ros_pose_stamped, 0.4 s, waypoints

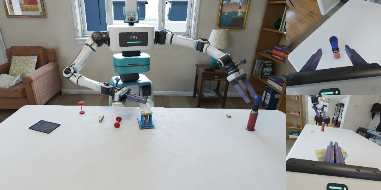R 506 -17 143, 57 81 -14, 82 -57 6, 6. L 700 552 187, 62 35 -71, 48 -88 -1, 89. Base. Camera 1511 -280 642, -89 22 -40, 24 97 0
right_pose: {position: {x: 0.5062, y: -0.0166, z: 0.1428}, orientation: {x: -0.662, y: -0.365, z: -0.590, w: 0.283}}
right_gripper: {position: 0.0062}
left_pose: {position: {x: 0.7004, y: 0.5521, z: 0.1871}, orientation: {x: -0.895, y: -0.227, z: -0.370, w: 0.101}}
left_gripper: {position: 0.0894}
base: {forward: 0.0000, left: 0.0000, turn_left: 0.000}

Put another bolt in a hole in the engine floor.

right_pose: {position: {x: 0.5086, y: -0.0151, z: 0.1348}, orientation: {x: -0.664, y: -0.364, z: -0.589, w: 0.283}}
right_gripper: {position: 0.0005}
left_pose: {position: {x: 0.6994, y: 0.5511, z: 0.1880}, orientation: {x: -0.895, y: -0.226, z: -0.370, w: 0.101}}
base: {forward: -0.0004, left: -0.0001, turn_left: 0.000}
